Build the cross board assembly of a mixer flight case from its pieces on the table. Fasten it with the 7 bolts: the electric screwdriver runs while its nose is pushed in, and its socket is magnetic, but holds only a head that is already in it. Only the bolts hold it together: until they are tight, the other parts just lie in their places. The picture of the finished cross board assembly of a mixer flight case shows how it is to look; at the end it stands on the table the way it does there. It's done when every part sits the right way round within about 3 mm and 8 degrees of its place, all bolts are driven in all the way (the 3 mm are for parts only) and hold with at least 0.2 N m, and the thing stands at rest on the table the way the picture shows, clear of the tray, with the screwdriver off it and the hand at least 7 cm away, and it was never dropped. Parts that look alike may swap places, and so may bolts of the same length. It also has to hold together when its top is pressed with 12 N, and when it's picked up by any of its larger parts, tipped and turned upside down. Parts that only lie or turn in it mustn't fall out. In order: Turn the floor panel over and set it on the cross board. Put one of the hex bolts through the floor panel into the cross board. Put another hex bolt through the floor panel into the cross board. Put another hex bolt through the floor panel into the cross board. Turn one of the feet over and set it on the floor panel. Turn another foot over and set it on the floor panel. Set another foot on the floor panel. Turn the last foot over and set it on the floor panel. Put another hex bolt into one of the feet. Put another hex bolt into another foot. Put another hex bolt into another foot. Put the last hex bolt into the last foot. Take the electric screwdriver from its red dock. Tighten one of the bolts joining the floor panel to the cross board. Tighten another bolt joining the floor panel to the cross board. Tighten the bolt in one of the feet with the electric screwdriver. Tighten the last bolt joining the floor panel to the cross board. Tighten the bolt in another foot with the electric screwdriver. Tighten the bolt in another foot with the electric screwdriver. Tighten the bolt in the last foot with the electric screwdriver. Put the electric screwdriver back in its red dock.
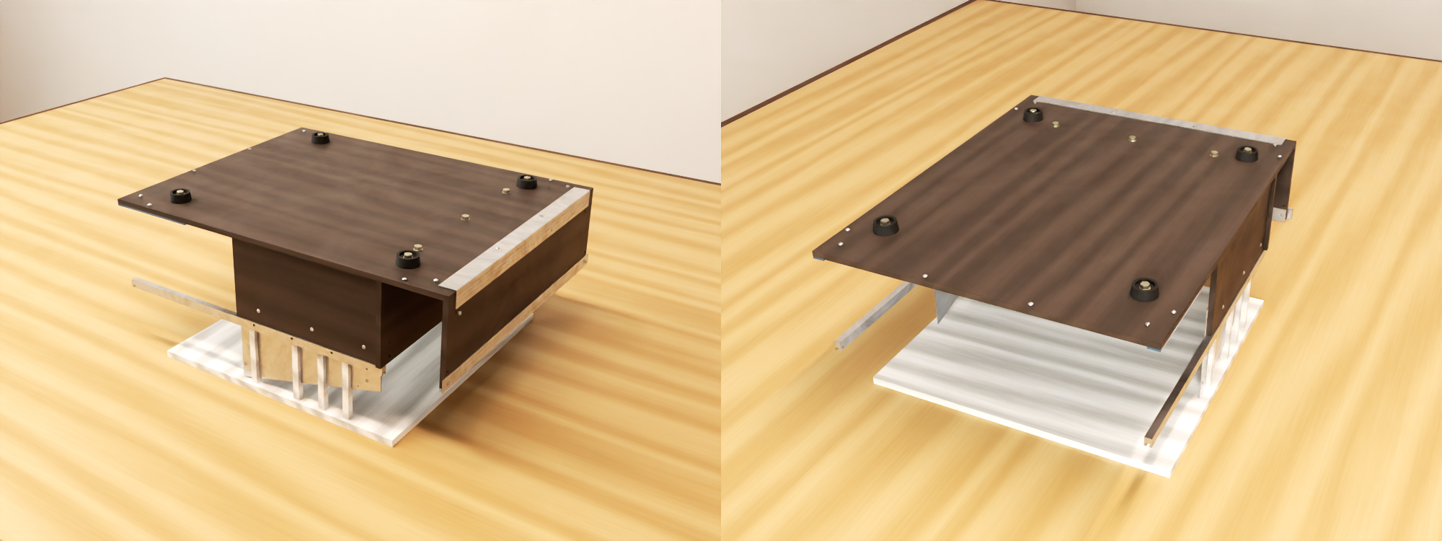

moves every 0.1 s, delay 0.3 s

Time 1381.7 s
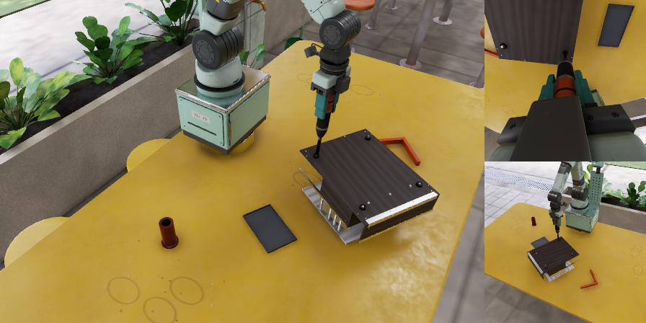C543 R555653459500600501426500432034e504545499

R500500500500481500500
R500500500500481500500
R501499500500480500500
R501499501499480500500
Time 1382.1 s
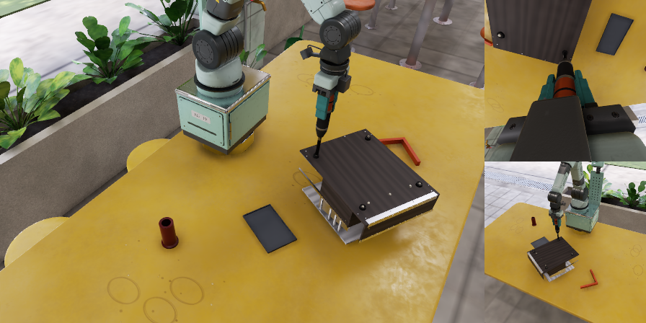C543 R555654459499600501441500419034e504546498

R501499501499480499500
R500499500500481499500
R500499499500480500500
R500499500500480500500
